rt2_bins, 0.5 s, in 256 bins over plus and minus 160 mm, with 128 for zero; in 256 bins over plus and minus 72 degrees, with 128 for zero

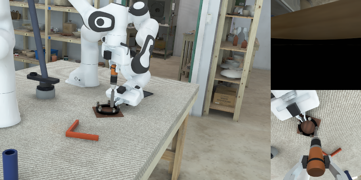R 425 -53 237, 0 0 -100, 82 -58 0, 32. L 403 35 36, -25 -88 -41, 96 -27 0, 0. Camera 952 -1217 528, -32 90 -29, 93 36 9

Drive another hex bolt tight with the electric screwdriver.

0 91 115 130 128 128 128 251 129 128 127 128 128 128 255
